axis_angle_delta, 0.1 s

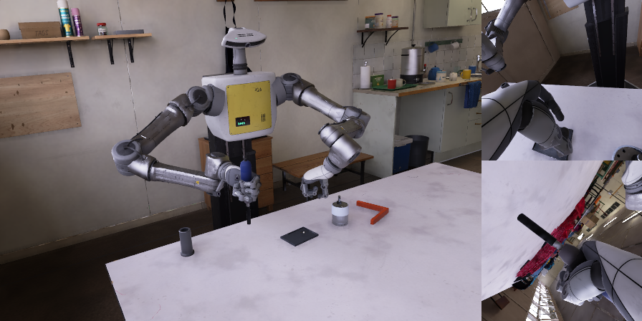R 684 -337 1009, 85 -53 -7, 52 85 -11, 0, tips 23 64 115, 22 42 72, 6 41 72, -10 34 69. L 567 4 889, -14 15 -98, 72 69 0, 5, tips 17 -35 123, 19 -66 124, 7 -47 80, -11 -43 71. Base. Camera 1560 -777 1427, -86 42 -29, 46 88 -7

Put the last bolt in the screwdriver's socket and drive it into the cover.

right position: 0.0 0.0 0.1; rotation: 0.38 0.90 0.20 0.3; thumb: 0.1 0.7 -0.5; index: 0.1 0.5 -1.1; middle: 0.0 0.8 -1.0; ring: -0.2 1.1 -1.2
left position: -0.5 -2.4 -0.1; rotation: 0.00 0.00 -1.00 18.0; gripper: 0.4; thumb: 0.0 0.0 0.0; index: 0.0 0.0 0.0; middle: 0.0 0.0 0.0; ring: 0.0 0.0 0.0
base: 0.0 0.0 0.0
